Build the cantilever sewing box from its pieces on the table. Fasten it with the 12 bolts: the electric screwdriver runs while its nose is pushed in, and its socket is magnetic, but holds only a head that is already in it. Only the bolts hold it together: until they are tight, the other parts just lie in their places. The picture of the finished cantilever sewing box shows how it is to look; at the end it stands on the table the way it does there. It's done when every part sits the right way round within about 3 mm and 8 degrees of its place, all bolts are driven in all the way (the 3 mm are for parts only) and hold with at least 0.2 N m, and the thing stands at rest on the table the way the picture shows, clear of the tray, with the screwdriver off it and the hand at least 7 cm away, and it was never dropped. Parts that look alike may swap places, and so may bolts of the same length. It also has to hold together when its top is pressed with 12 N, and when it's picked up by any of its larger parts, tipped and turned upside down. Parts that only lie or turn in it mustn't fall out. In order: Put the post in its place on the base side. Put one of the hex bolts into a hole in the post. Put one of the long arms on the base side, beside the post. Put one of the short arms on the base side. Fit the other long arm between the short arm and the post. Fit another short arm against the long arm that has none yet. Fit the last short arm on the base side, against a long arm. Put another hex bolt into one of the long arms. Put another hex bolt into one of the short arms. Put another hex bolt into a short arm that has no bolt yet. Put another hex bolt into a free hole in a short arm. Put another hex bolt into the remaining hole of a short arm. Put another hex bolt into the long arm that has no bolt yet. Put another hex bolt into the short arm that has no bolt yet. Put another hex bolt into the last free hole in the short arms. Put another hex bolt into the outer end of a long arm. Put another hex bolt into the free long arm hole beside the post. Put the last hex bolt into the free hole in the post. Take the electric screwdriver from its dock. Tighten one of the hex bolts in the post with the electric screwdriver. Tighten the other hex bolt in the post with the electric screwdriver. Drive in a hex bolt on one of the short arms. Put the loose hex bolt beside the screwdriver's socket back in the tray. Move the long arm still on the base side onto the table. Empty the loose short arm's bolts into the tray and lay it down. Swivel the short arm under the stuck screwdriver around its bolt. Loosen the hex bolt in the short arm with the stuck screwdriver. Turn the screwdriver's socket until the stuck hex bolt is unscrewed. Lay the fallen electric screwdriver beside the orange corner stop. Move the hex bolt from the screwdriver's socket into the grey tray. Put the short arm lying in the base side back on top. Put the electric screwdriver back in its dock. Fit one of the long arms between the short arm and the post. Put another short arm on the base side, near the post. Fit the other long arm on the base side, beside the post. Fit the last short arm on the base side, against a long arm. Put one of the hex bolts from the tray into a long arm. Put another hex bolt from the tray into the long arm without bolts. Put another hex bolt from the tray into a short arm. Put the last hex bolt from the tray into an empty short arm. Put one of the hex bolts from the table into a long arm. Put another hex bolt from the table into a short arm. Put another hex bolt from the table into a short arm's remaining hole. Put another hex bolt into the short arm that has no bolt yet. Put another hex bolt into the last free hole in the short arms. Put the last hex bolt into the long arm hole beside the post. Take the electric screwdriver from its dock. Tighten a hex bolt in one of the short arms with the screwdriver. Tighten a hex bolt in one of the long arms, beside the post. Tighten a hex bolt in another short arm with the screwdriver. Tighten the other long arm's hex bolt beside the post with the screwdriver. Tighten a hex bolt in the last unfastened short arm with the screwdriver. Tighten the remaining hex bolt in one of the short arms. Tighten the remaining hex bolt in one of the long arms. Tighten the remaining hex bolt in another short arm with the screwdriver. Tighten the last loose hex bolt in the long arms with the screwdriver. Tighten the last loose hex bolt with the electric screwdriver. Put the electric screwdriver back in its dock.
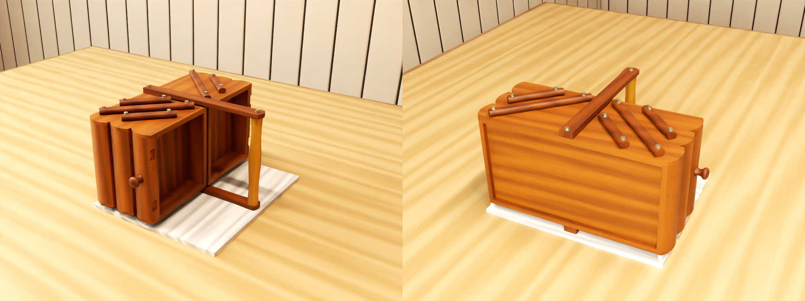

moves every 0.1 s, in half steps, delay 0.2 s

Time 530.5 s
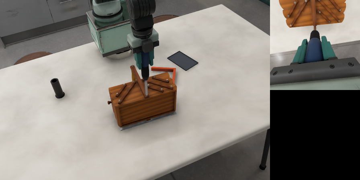C544 R497649435500600499589500545034e469569509

R500502500500462500500
R500500500500480500500
R500498500500510500500
R500498500500532500500
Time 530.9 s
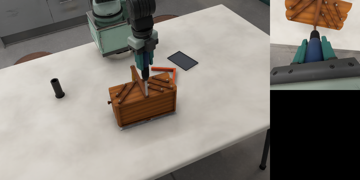C544 R497650435501600500576500565034e468569509

R500498500500538500500
R500498500500538500500
R500498500500538500500
R500498500500530500500
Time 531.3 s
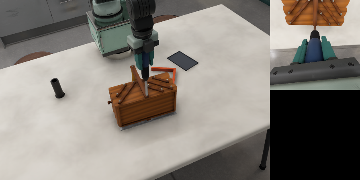C544 R497650435501600500590500544034e469569509

hold
hold
R500498500500500500500
hold
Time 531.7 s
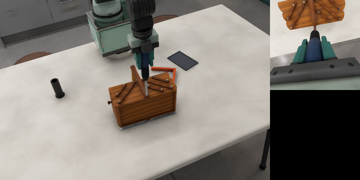C544 R497650435500600500595500531034e470569509

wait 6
R500498500499500501500
hold
hold
R500500500
R500502500
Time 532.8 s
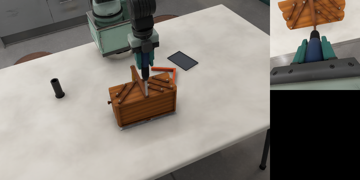C544 R497650435500600499595500531034e470569510

R500506500
R500510500
R500510500
R500510500
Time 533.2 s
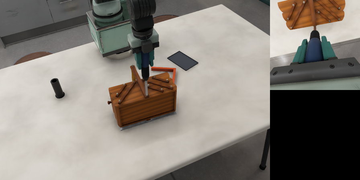C544 R497650435500600499595500531034e470569510

hold
hold
hold
R499508499
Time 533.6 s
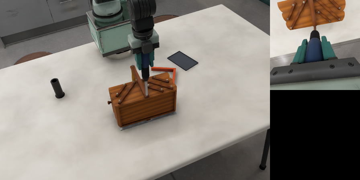C544 R497650435500600499595500531034e470569509

hold
hold
R500508500
hold
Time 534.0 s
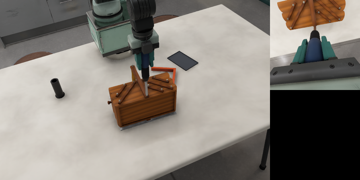C544 R497651435500600500595500531034e470569509

hold
R500508500
hold
hold
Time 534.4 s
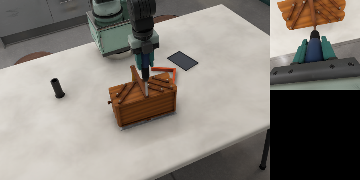C544 R497651435500600499595500531034e470569509

R499508499
hold
R500510500
hold
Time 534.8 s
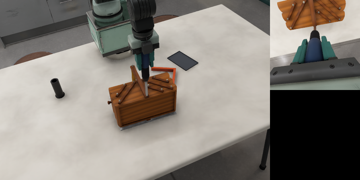C544 R497651435500600500595500531034e470569509

hold
hold
hold
hold
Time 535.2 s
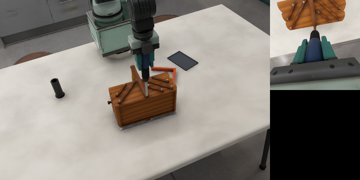C544 R497651435500600499595500531034e471569509

hold
hold
hold
R500510500
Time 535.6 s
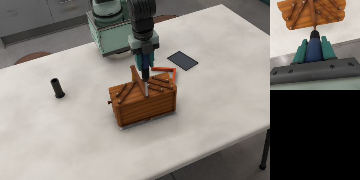C544 R497651435500600499595500531034e471569509

hold
hold
hold
hold
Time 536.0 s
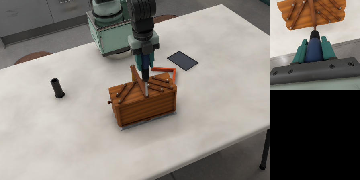C544 R497651435500600499595500531034e471569509

hold
hold
hold
R499510499
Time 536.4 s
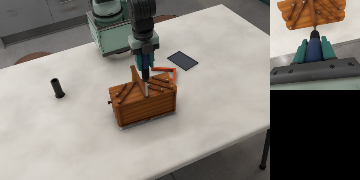C544 R497651435500600499595500531034e471569509

hold
hold
R500508500
hold
